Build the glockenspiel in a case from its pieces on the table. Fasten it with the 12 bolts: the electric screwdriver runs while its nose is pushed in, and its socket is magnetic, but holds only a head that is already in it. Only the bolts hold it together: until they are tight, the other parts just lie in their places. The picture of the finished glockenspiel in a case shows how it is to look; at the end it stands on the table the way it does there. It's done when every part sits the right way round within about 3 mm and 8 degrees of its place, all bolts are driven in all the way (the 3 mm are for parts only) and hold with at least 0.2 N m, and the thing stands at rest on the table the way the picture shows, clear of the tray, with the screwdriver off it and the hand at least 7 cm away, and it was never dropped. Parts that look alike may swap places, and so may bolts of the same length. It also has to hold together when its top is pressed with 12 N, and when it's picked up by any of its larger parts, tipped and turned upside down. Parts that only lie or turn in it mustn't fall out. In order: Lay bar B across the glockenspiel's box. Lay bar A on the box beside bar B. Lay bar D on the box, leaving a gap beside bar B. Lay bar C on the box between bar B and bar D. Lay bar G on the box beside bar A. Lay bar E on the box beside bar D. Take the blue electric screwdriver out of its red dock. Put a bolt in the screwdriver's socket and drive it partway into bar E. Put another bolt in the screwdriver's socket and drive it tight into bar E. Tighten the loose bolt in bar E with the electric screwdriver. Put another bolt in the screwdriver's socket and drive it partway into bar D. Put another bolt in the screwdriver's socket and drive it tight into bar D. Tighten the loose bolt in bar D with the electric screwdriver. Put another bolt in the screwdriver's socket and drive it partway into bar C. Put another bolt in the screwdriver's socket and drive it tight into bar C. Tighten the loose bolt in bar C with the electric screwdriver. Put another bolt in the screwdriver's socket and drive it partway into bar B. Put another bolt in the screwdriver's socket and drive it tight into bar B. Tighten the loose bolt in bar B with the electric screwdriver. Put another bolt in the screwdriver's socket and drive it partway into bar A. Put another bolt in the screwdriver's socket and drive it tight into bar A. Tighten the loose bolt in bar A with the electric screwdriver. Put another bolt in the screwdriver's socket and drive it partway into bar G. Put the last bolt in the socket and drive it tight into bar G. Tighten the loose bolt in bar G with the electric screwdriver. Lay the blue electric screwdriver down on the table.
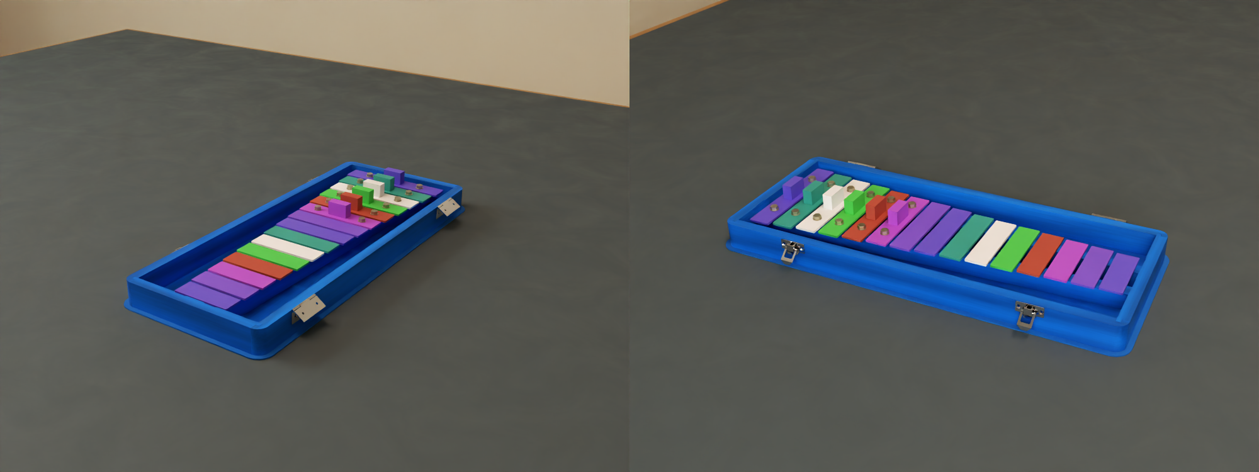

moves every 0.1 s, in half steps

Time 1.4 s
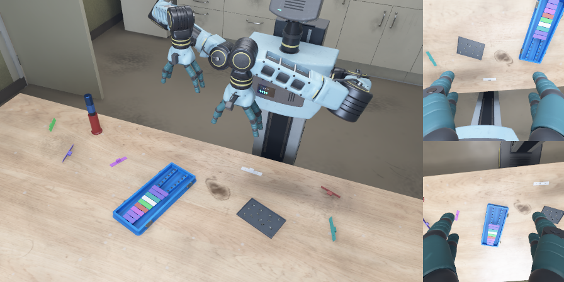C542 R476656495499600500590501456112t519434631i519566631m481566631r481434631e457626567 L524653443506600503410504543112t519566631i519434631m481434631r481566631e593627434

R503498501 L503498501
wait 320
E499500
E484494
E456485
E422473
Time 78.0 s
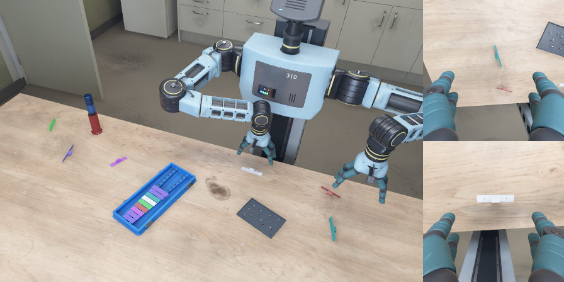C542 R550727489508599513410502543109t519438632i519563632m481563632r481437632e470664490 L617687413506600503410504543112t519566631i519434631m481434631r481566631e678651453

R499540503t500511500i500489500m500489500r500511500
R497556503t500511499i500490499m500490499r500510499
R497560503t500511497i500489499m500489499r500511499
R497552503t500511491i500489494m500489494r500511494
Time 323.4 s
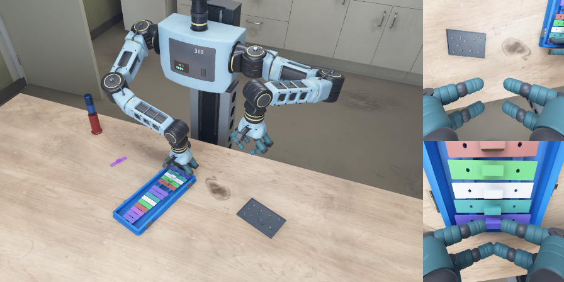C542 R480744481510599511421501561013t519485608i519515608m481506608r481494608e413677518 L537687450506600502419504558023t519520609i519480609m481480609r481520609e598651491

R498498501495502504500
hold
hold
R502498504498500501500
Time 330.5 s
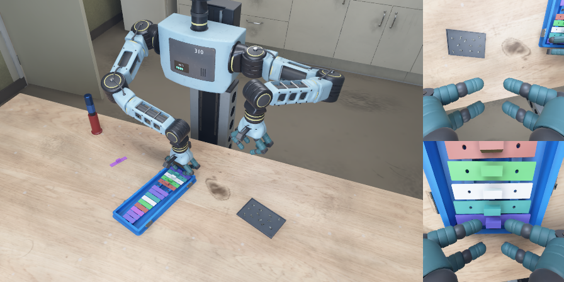C542 R479745481508599509421501562025t519479609i519521609m481519608r481481608e413677518 L537687450506600502419504558023t519520609i519480609m481480609r481520609e598651491

Rm500502501r500498501
Ri500499500
hold
R499500503
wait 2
Re503490497
hold
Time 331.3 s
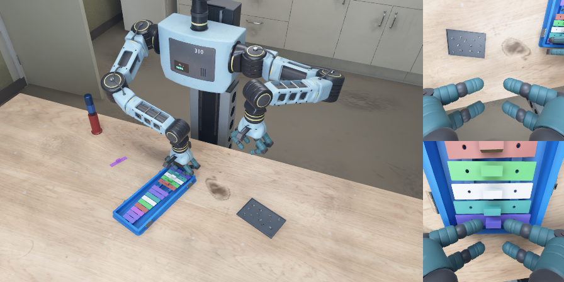C542 R479745481508599509421501562024t519480609i519520609m481520609r481480609e413676518 L537687450506600502419504558023t519520609i519480609m481480609r481520609e598651491

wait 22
Rt500500501
hold
hold
hold
hold
hold
hold
hold
hold
hold
hold
hold
Rt500500499
hold
hold
hold
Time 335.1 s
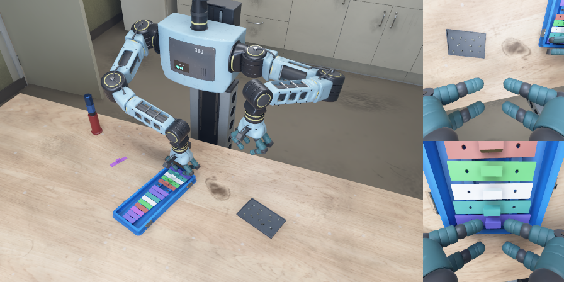C542 R479745481508599509421501562024t519480608i519520609m481520609r481480609e413675518 L537687450506600502419504558023t519520609i519480609m481480609r481520609e598651491

R501490502t500500501
R499474503
R498450501
R498426501
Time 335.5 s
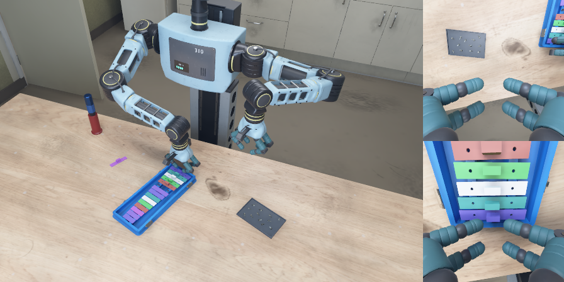C542 R479740481508599509421501562024t519480609i519520609m481520609r481480609e413674517 L537687450506600502419504558023t519520609i519480609m481480609r481520609e598651491

R498420501
R499428503
R499448503
R499470503
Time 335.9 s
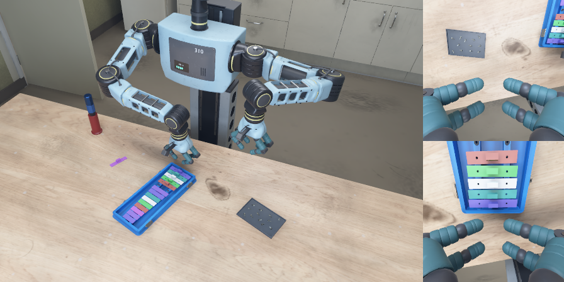C542 R479729481508599508421501562024t519480609i519520609m481520609r481480609e411669516 L537687450506600502419504558023t519520609i519480609m481480609r481520609e598651491

hold
hold
hold
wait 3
B498506500
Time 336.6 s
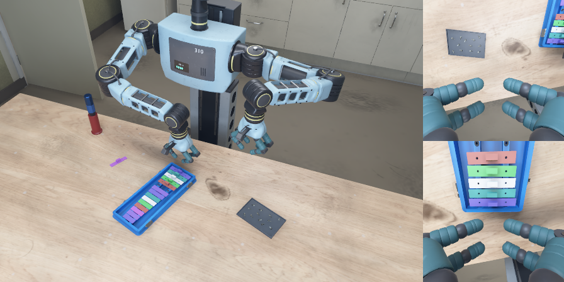C542 R479728481508599509421501562024t519480609i519520609m481520609r481480609e411668516 L537687450506600502419504558023t519520609i519480609m481480609r481520609e598651491

B494517500
B489530500
B486540500
B484547500
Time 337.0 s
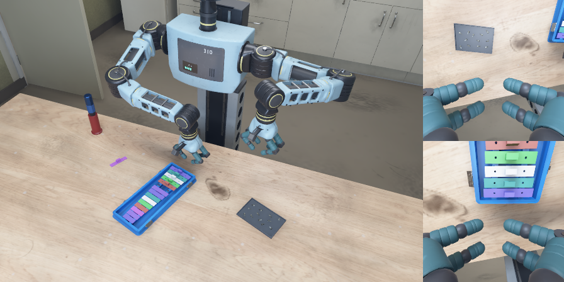C542 R491728480508599509421501562024t519480609i519520609m481520609r481480609e423668515 L549687449506600502419504558023t519520609i519480609m481480609r481520609e611651490

B483549500
B483546500
L495498503 B486539500
B490528500
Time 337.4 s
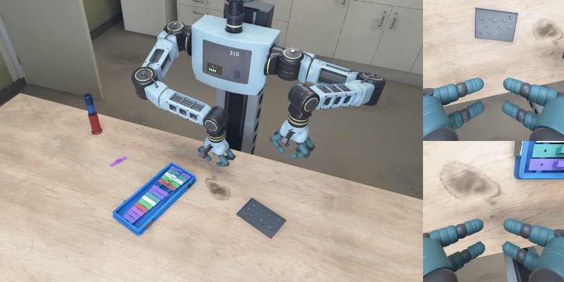C542 R514728478508599509421500562024t519480609i519520609m481520609r481480609e444668513 L572687447506600502419504558023t519520609i519480609m481480609r481520609e632651488

B495514500
hold
hold
hold
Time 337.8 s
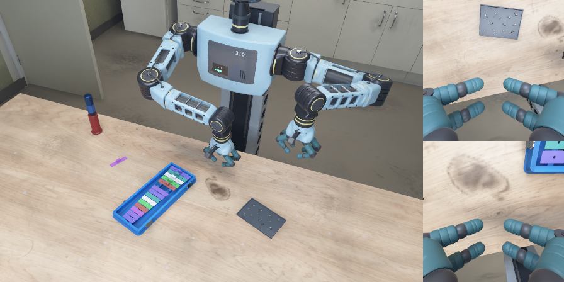C542 R516728477508599509421501562024t519480609i519520609m481520609r481480609e448668513 L574687447506600502419504558023t519520609i519480609m481480609r481520609e635651487

hold
hold
hold
hold
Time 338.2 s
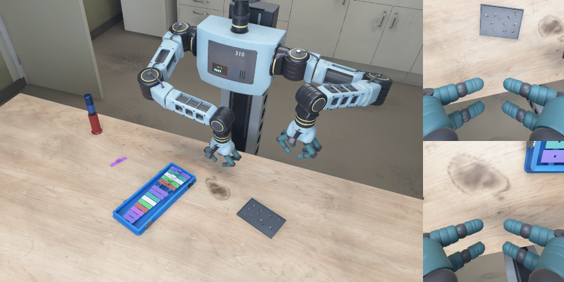C542 R517728477508599509421501562024t519480609i519520609m481520609r481480609e448668513 L575687447506600502419504558023t519520609i519480609m481480609r481520609e636651488

hold
hold
hold
hold
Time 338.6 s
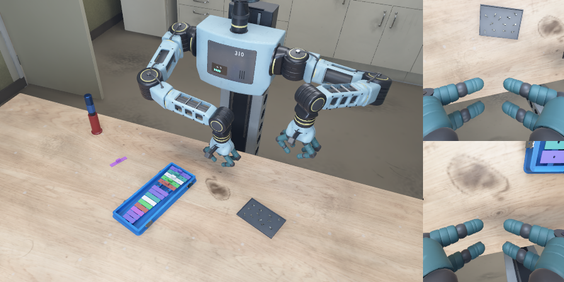C542 R517728477508599509421501562024t519480609i519520609m481520609r481480609e448668513 L575687447506600502419504558023t519520609i519480609m481480609r481520609e636651488

hold
hold
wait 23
R493486503500502500500
R485472505500508500500t500498500i500502501m500502500r500498500
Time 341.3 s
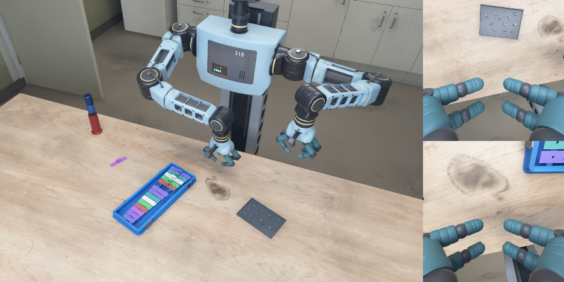C542 R516727478508599509422501562024t519480609i519520609m481520609r481480609e448668513 L575687447506600502419504558023t519520609i519480609m481480609r481520609e636651488

R453470508501522497500t500497500i500503501m500503500r500497500
R417482512505540496500
R388496514506554493500i500502500
R371506517506562493500
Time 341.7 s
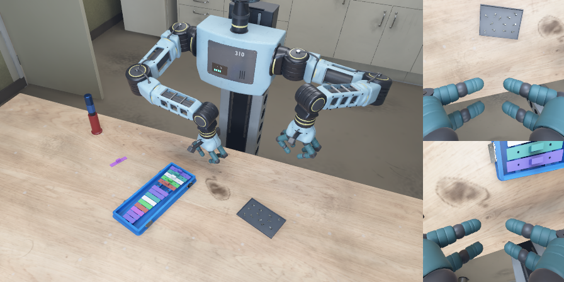C542 R503724478513599508438502578029t519477609i519523609m481523609r481477609e437667518 L575687447506600502419504558023t519520609i519480609m481480609r481520609e636651488

R368510519506566493500
R366512520506566493500
R366512520505566491500
R365510518503566492500
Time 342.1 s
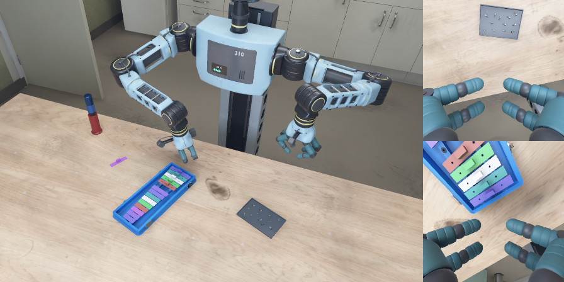C542 R482726480520598504471502596030t519477609i519523609m481523609r481477609e421668532 L575687447506600502419504558023t519520609i519480609m481480609r481520609e636651488

R366512520503566492500
R366512520503566492500
R366512520501566493500
R369512521498566492500
